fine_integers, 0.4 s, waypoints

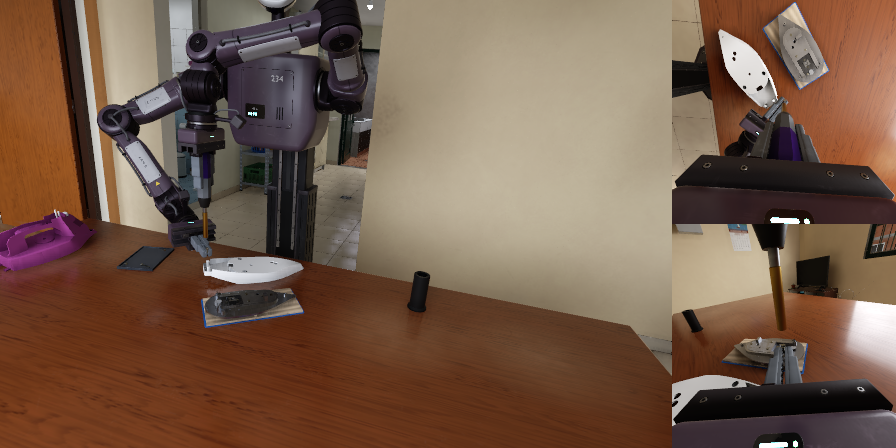R 437 -14 100, 58 79 -18, 81 -59 -1, 2. L 442 -11 278, 0 0 -100, 100 -1 0, 29. Base. Camera 1191 495 493, -92 -22 -32, -26 96 8
43714,-1435,10022,-18307,-9240,-15170,249,44167,-1093,27807,22367,22035,-27,2900,0,0,0

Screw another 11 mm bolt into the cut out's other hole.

43707,-1436,10024,-18303,-9247,-15175,527,44323,-584,25818,22365,22033,-25,15,1,-4,-1
